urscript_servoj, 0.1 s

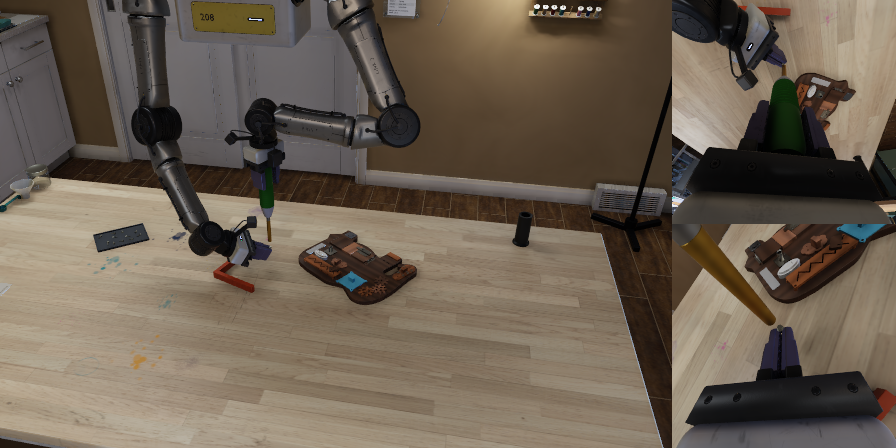R joints 15 2 -64 42 95 -59 66, 209 75 813, -50 71 -49, 86 50 -15, 2. L joints 18 33 -78 129 25 -99 -35, 201 92 1034, 0 -1 -100, -88 47 0, 37. Torso joints 718. Base. Camera 1524 551 1780, -83 -17 -53, -20 98 0
servoj([0.2545, 0.0262, -1.1242, 0.7301, 1.6540, -1.0373, 1.1551]) # right
rq_move(251) # right
servoj([0.3180, 0.5841, -1.3613, 2.2542, 0.4359, -1.7195, -0.6108]) # left
rq_move(155) # left
set_torso([0.718])
set_base([0.000, 0.000, 0.0000])

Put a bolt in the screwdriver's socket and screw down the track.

servoj([0.2549, 0.0251, -1.1240, 0.7281, 1.6543, -1.0374, 1.1540]) # right
rq_move(254) # right
servoj([0.3134, 0.5861, -1.3658, 2.2343, 0.4277, -1.6983, -0.6171]) # left
rq_move(255) # left
